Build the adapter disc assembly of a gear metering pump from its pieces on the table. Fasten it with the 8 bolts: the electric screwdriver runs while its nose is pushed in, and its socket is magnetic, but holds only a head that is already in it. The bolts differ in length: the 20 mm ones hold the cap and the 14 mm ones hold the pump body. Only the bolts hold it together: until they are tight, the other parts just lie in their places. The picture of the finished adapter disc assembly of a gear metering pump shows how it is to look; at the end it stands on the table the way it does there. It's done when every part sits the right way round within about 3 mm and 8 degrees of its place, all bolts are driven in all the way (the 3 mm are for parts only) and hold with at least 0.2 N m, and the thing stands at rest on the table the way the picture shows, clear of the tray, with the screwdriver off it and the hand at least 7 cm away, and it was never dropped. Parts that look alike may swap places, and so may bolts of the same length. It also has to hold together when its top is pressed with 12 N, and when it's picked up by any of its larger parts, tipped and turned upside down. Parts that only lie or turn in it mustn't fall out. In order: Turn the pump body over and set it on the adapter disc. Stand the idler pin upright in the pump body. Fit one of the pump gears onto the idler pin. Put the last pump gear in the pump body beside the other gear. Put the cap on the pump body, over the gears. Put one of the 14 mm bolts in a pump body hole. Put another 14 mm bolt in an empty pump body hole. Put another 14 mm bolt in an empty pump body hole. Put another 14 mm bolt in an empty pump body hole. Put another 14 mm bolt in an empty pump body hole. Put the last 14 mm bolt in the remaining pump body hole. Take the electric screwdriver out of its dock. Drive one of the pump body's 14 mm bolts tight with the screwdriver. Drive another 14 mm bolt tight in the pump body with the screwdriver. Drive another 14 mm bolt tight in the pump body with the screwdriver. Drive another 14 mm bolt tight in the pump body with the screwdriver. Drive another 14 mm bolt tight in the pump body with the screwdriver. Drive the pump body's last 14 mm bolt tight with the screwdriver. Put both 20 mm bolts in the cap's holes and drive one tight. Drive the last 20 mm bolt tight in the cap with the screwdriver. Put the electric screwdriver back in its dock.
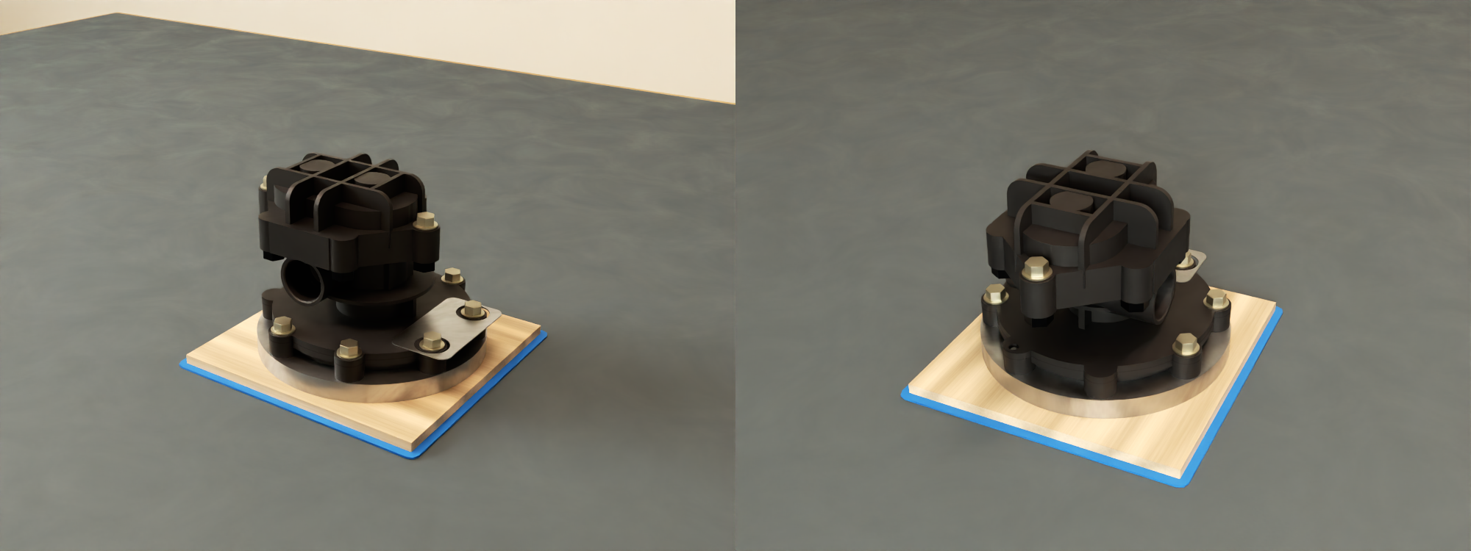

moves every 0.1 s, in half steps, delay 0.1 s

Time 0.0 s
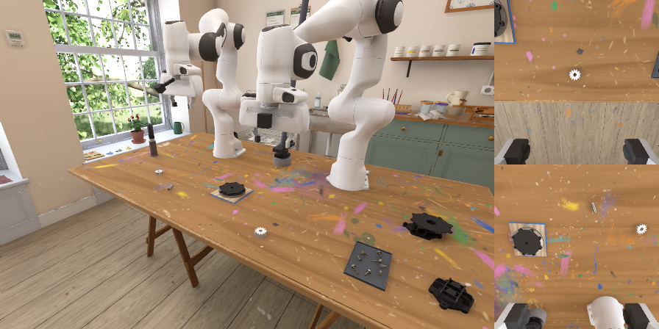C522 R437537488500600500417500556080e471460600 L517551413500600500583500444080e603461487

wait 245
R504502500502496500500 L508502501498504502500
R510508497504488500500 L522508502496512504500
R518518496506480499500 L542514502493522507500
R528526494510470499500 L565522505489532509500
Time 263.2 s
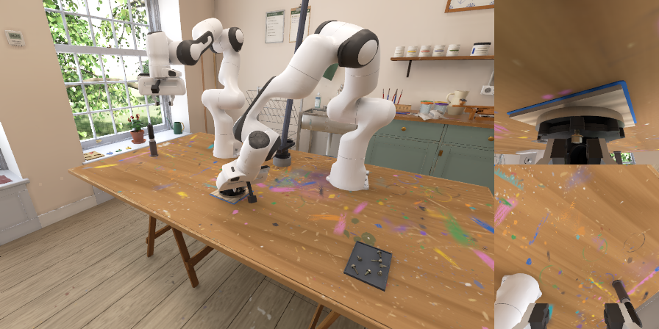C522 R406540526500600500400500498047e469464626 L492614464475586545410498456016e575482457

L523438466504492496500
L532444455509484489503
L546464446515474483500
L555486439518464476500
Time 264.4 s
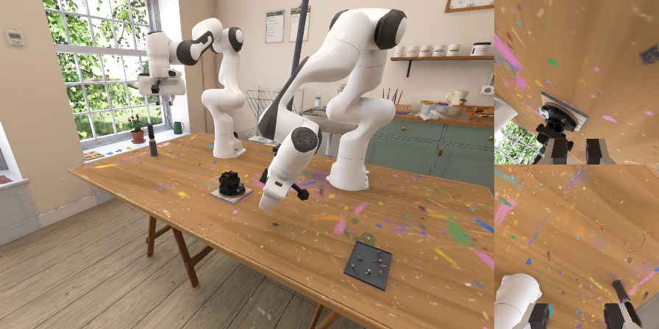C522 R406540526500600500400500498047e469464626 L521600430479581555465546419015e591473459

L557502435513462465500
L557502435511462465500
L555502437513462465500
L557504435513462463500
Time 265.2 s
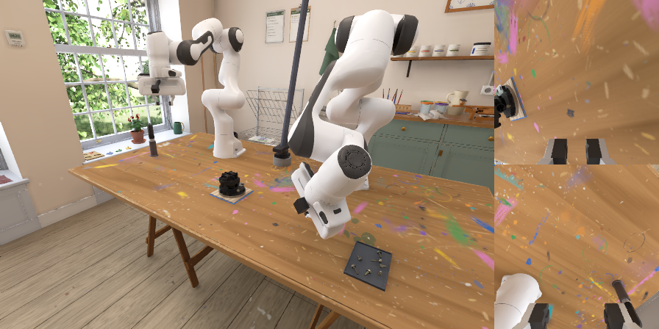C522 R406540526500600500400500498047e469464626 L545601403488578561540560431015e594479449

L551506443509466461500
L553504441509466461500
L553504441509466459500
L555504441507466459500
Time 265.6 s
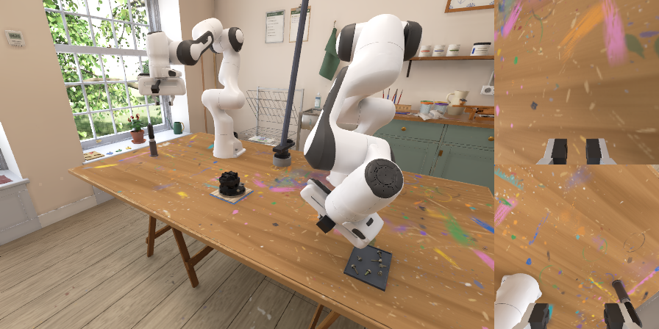C522 R406540526500600500400500498047e469464626 L557602390493577564572548450015e594484442

L551502443507466459500
L551500443507466459500
L548506448507468459500
L546512452507470461500
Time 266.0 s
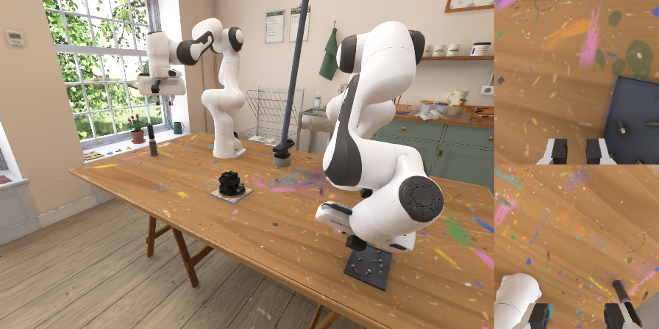C522 R406540526500600500400500498047e469464626 L568602378499574567594524474015e593492436

L537526467507476467500
L529542486504484478500
L516548503503492488500
L509542507
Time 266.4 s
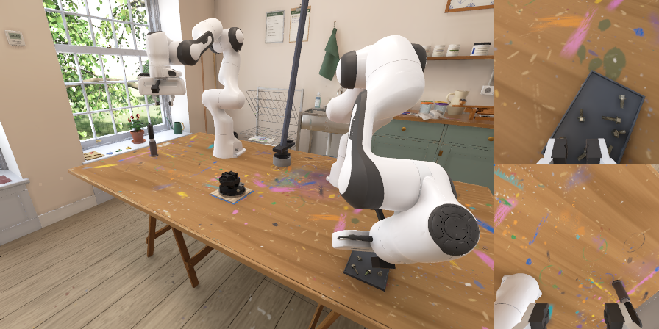C522 R406540526500600500400500498047e469464626 L576607371504571570600501493015e592501430

L503526508
hold
hold
hold
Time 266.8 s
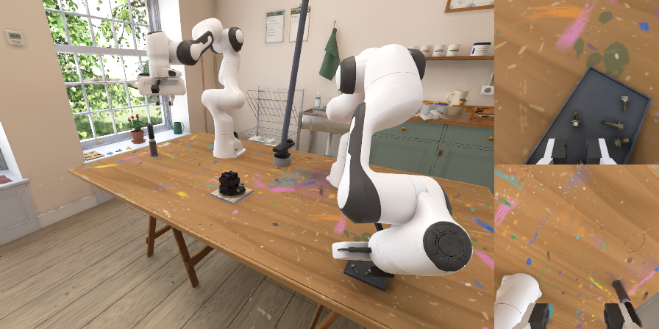C522 R406540526500600500400500498047e469464626 L577613372504570571600500494015e592504428

hold
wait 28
L500504502
L501516510500498500500
L502528520
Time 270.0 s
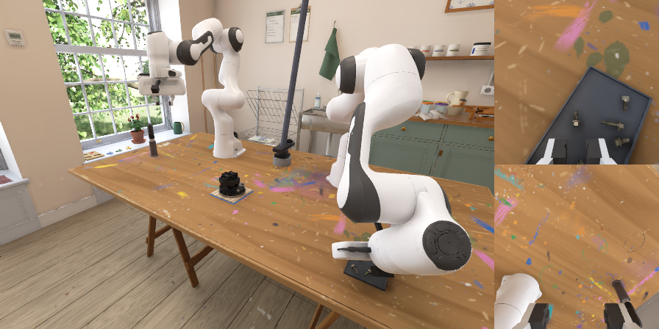C522 R406540526500600500400500498047e469464626 L577614373504571571600500494015e591503429

L502534524500498500500
L502530522498498500500
L503524516
L501516512
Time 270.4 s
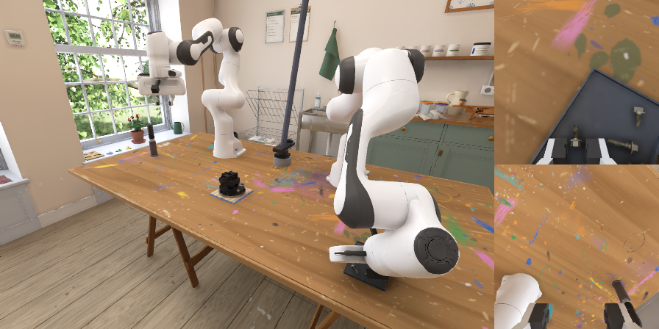C522 R406540526500600500400500498047e469464626 L578620377503571571600500496015e591504429

L501510506
hold
L500502500
hold
hold
L500504500
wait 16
L500504500500500500484
hold
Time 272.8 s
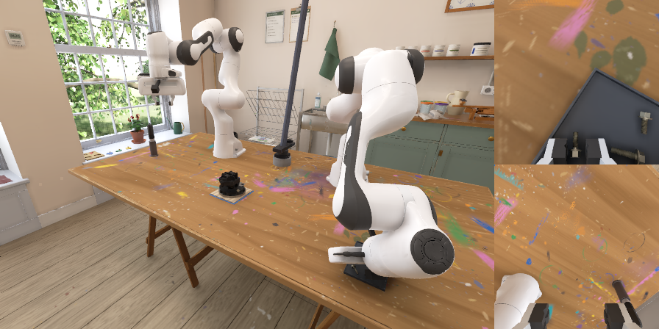C522 R406540526500600500400500498047e469464626 L578622378503571571600500496015e591504429

hold
hold
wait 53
L500494502
L500476502
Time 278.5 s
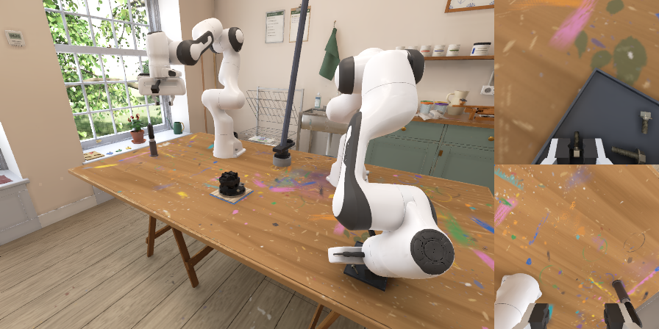C522 R406540526500600500400500498047e469464626 L578622378503571571600500496010e591504429

L499454508498502504500
L496438522497508508500
L490436545496518518500
L480442568492528529500
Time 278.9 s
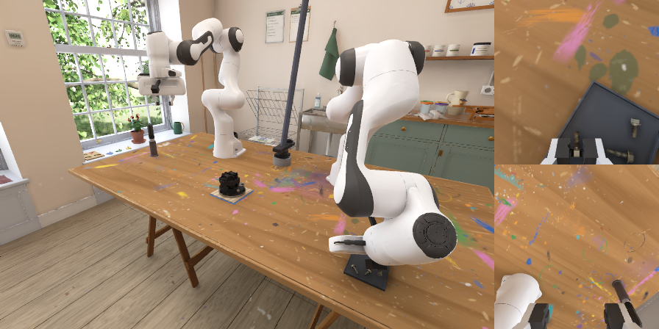C522 R406540526500600500400500498047e469464626 L577614381502572570600503494010e592497433

L473452583489534535500
L465458589485536537500
L462464592483536540500
L460472592481536540500
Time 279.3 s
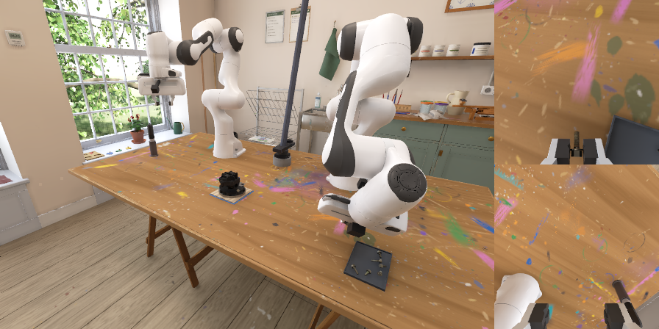C522 R406540526500600500400500498047e469464626 L572604397500577563592525470010e596480447

L456480592481534540500
L447486589479532538500
L439492587477532538500
L435498588475532538500
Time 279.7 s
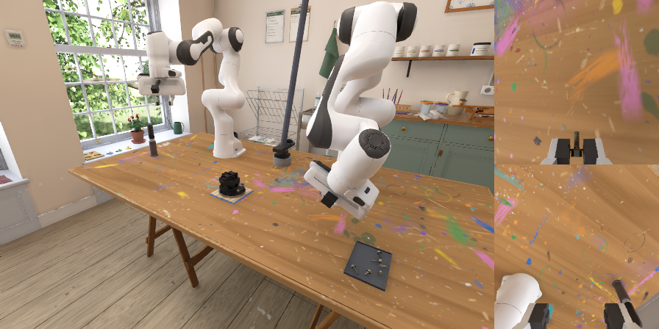C522 R406540526500600500400500498047e469464626 L562599416492585553571542443010e600468464

L433504588475532538500
L433504584473532536500
L429506582473532534500
L424504579471534535500
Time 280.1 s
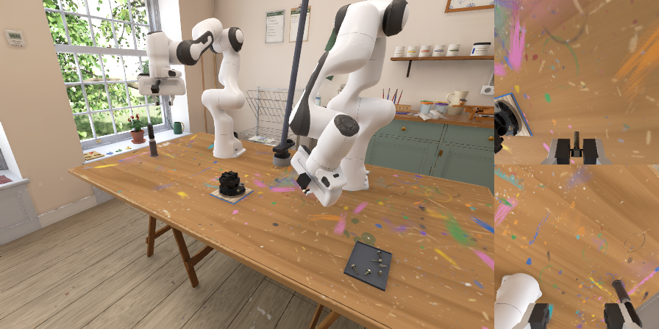C522 R406540526500600500400500498047e469464626 L548599434479589540541545421010e600463477

L420504579471536533500
L418498577470536531500
L418498575472538528500
L416498569472540528500
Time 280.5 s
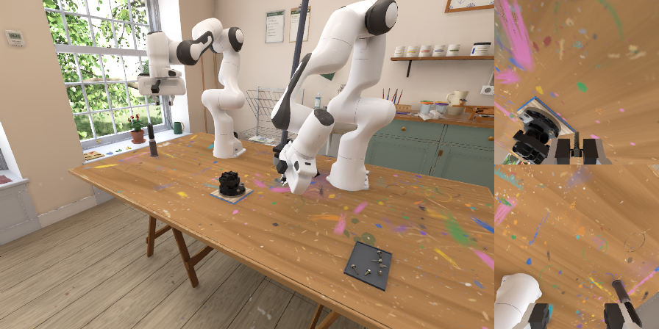C522 R406540526500600500400500498047e469464626 L532600450467590527509532406010e597462485

L411500564474540526500
L405500558474540524500
L410510550476536520500
L425524540481526516500
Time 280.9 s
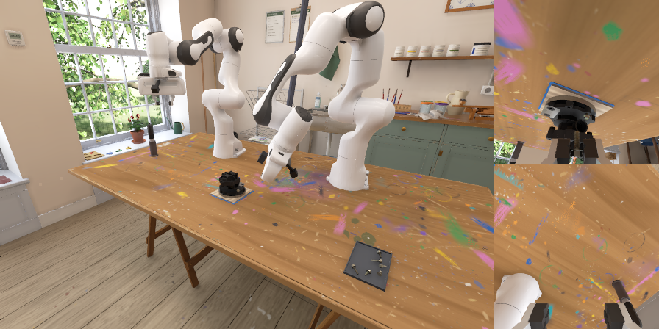C522 R406540526500600500400500498047e469464626 L513600464457588520476510403010e589465485

L444540531489516511500
L458552522497510506500
L469554513
L481542508
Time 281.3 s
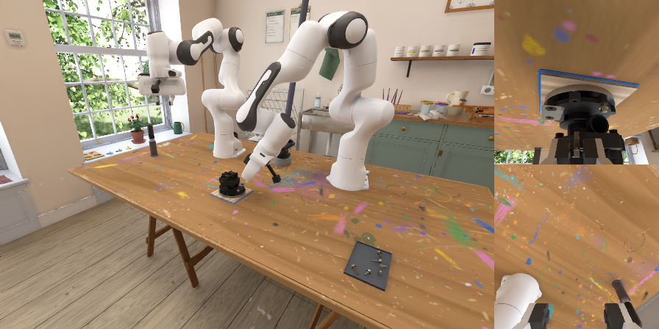C522 R406540526500600500400500498047e469464626 L500607471452586518462498408010e576472478

L488526505
hold
L498502500498500500500
hold
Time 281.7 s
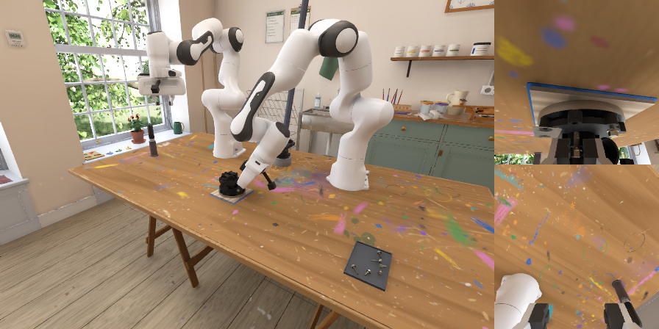C522 R406540526500600500400500498047e469464626 L497614472452586519462499408010e569477475

hold
hold
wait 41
L500502500502498500500
L500508500504496500500
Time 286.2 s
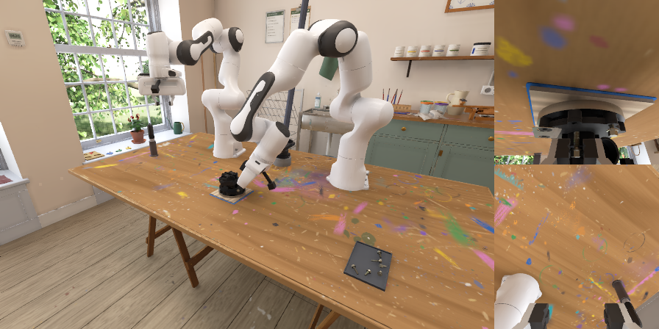C522 R406540526500600500400500498047e469464626 L497613472452586518462498408010e569477476

L500514500504492500500
L500510500
L500504502
hold
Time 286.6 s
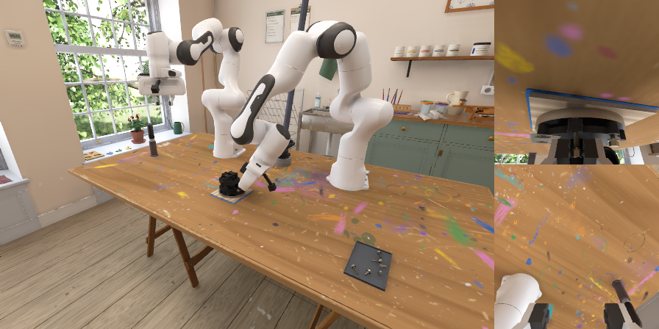C522 R406540526500600500400500498047e469464626 L497615472451586518465500406011e568478475

L500502502
L500502502
L500502502
L498500502
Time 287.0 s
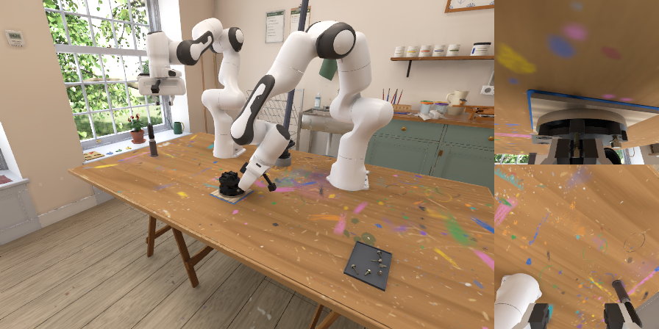C522 R406540526500600500400500498047e469464626 L497616473452586518465500406010e568478475

L496500502
L496500500
L496500498
L498500498
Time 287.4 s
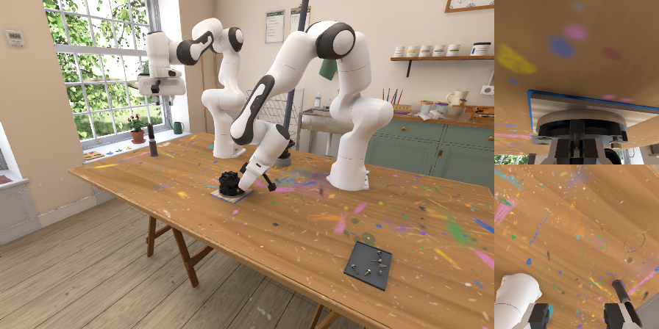C522 R406540526500600500400500498047e469464626 L497616473452586518466500406010e567478475

L500500498
L502500498500500500500
L504500500
hold
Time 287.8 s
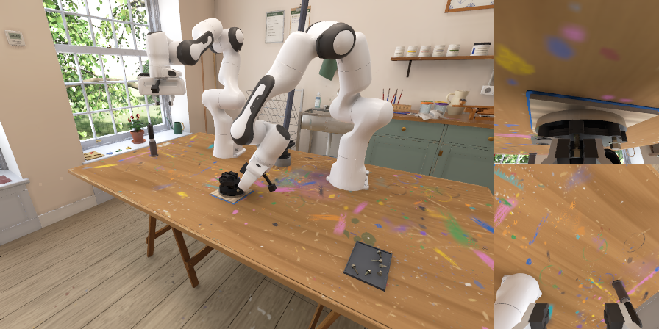C522 R406540526500600500400500498047e469464626 L497616472452586518465500406010e568478475

L500502502
L500504500
L500504500
hold
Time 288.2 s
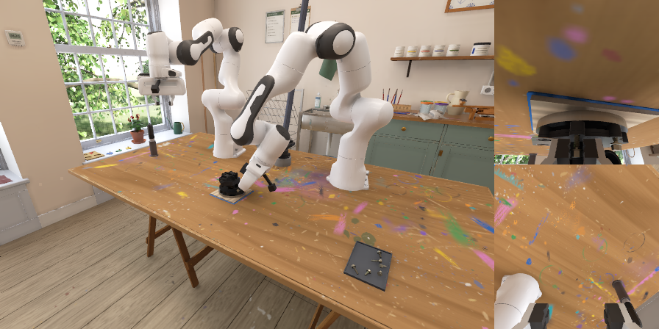C522 R406540526500600500400500498047e469464626 L497616472452586518465500406010e567479475

hold
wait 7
L500500500500500500514
L500500500500500500506
hold
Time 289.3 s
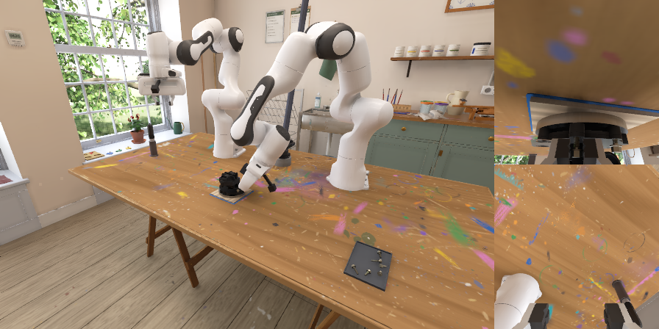C522 R406540526500600500400500498047e469464626 L497617472452586518465500406011e567479475

hold
hold
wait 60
L500498500
L506484499
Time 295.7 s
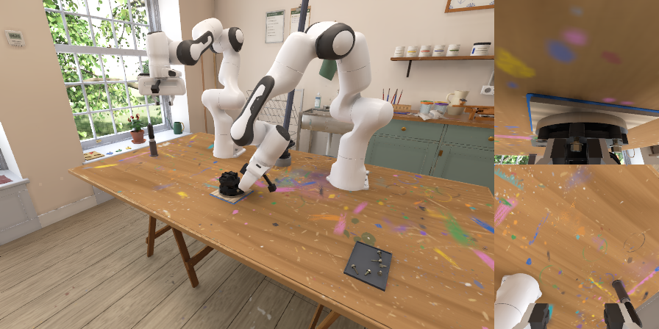C522 R406540526500600500400500498047e469464626 L497617472452586518465500406016e567479475

L512466497
L519446490
L525436486502496500500
L530438475510486499500
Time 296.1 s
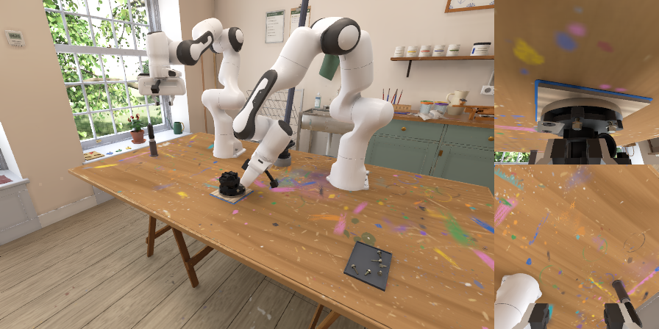C522 R406540526500600500400500498047e469464626 L500610472452586518465500406016e573474477

L533448463518478498500
L538468451524468500500
L537484443530460499503
L537496441532456499500
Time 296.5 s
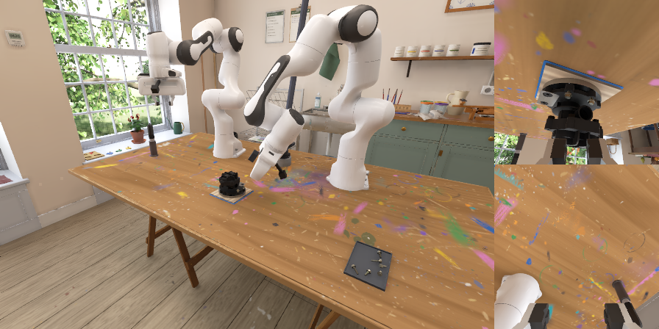C522 R406540526500600500400500498047e469464626 L506599465449584520480511403016e586466482

L535494441532456499500
L535494441532456499496
L535494437532456499500
L535498439532456499500
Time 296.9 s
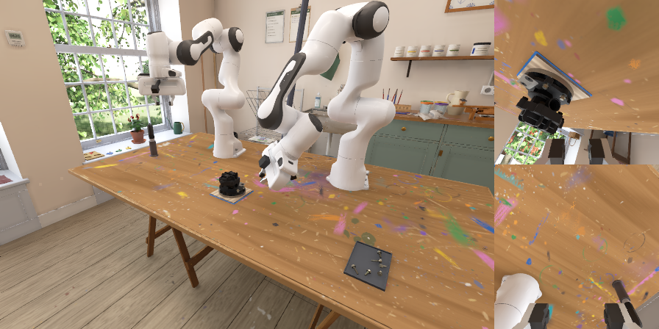C522 R406540526500600500400500498047e469464626 L514598452443579522512535407019e591465481

L533500441532456499500
L535500443530456499500
L537498443530454501500
L538498447530454501500
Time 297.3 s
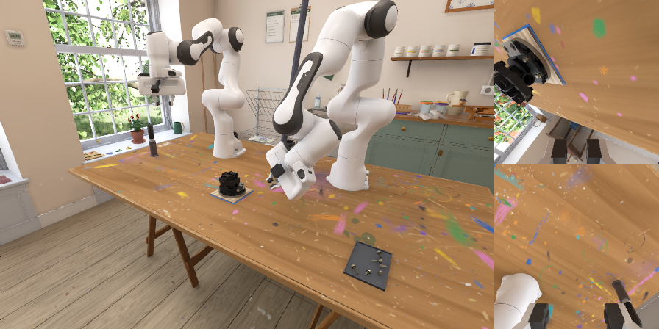C522 R406540526500600500400500498047e469464626 L521598440436574520540555427015e594465477

L540498448530456501500
L542500448530456503500
L542500446530456503500
L544504450530456503500
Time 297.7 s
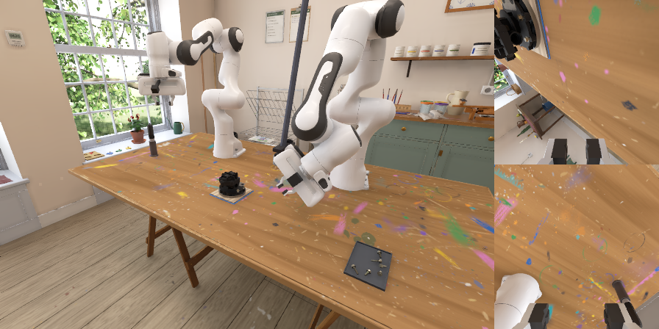C522 R406540526500600500400500498047e469464626 L530597428429569514559569458015e597465474

L544504450530456503500
L544504450531454505500
L542502448531454505500
L544506448531456505500
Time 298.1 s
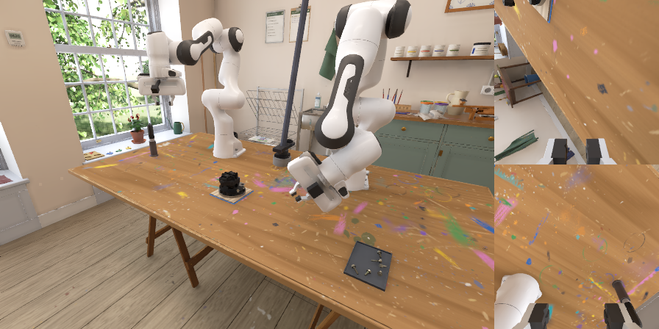C522 R406540526500600500400500498047e469464626 L539598418424565504565576496015e600466470

L542506448531456507500
L542506452531456507500
L540502454531456507500
L542504454531456507500
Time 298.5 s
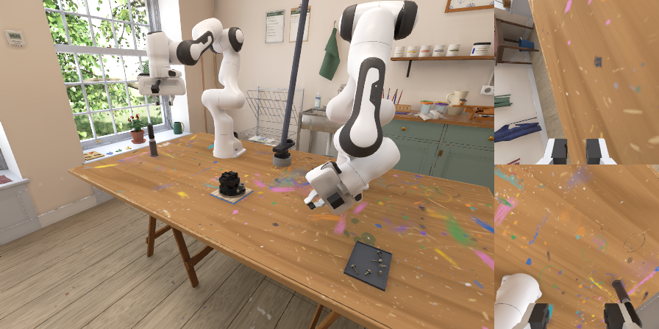C522 R406540526500600500400500498047e469464626 L548599407421561494556576534015e602467466

L544504454531458507500
L546506454533458507500
L546506454533458507500
L544506456533458507500
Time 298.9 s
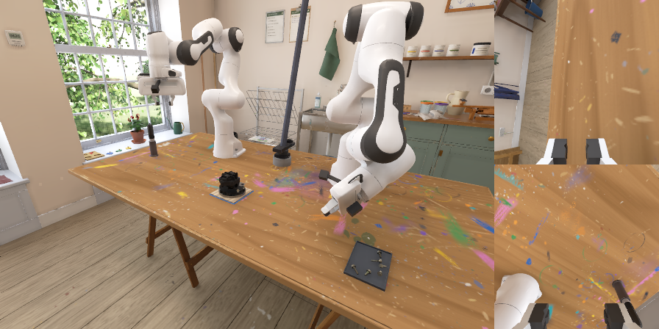C522 R406540526500600500400500498047e469464626 L557600397422560483535566567015e604468462

L542506456533458507500
L542504456533458507500
L544506456533458507500
L544504456533458507500
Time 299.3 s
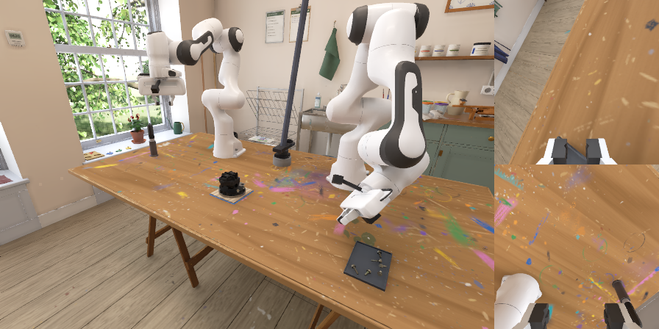C522 R406540526500600500400500498047e469464626 L567601388425561474508547588015e606470459

L544504456533458507500
L544502456535458505500
L543504458535458505500
L541508458532460503500
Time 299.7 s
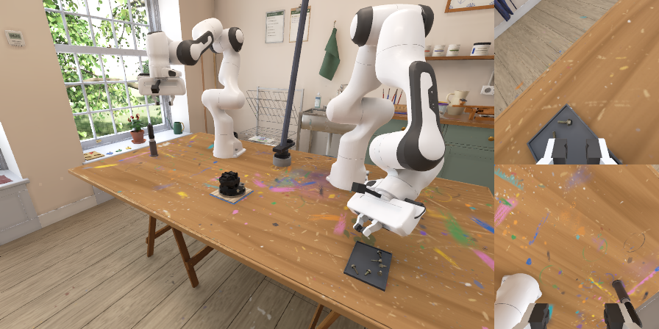C522 R406540526500600500400500498047e469464626 L576602379431565467477523595015e608471456

L537518463528462504500
L519534468520472502500
L506548475512482501500
L495548484506490499500
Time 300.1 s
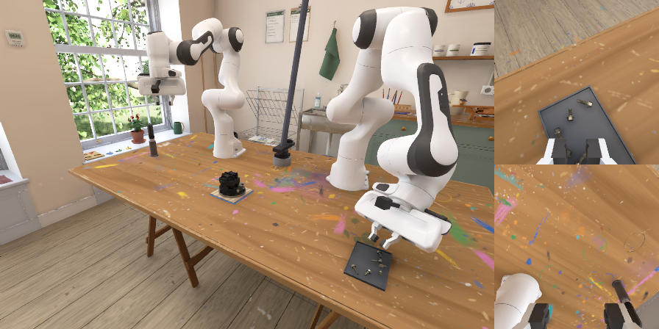C522 R406540526500600500400500498047e469464626 L583606371438570464452502588015e608474451

L493536491
L492518497
hold
hold
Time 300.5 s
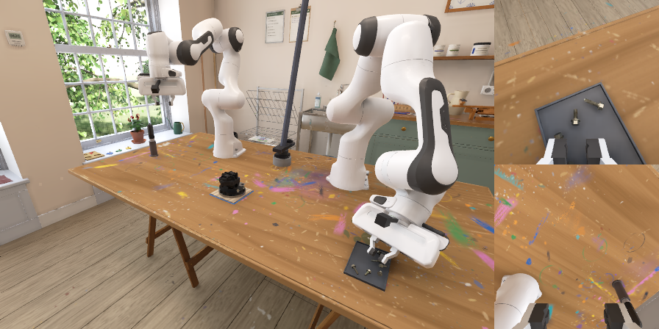C522 R406540526500600500400500498047e469464626 L582614369440571464448500585015e606479444

hold
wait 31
L500502500
L496512496
L489524491
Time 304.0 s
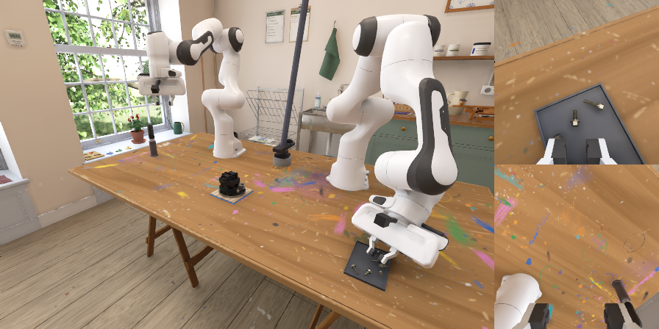C522 R406540526500600500400500498047e469464626 L582614369440571463448500585015e606479444

L483530487500498500500
L481528488
L483522489
L485518491
